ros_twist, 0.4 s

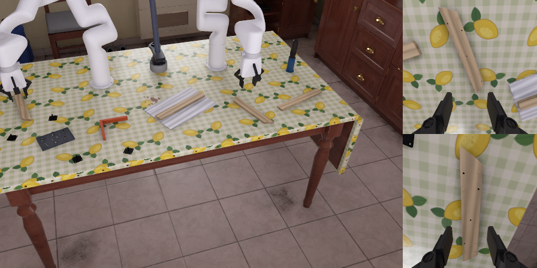R 168 -738 830, -1 1 -100, 19 -98 -1, 58. L 471 341 901, -2 0 -100, -2 -100 0, 58. Camera 1942 -414 1961, -72 25 -65, 31 95 3

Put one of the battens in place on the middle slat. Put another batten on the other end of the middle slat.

right_twist: {linear: {x: -0.001, y: -0.001, z: -0.042}, angular: {x: 0.00, y: -0.01, z: -0.02}}
right_gripper: {position: 0.058}
left_twist: {linear: {x: 0.097, y: 0.017, z: -0.109}, angular: {x: 0.00, y: -0.01, z: 0.67}}
left_gripper: {position: 0.058}
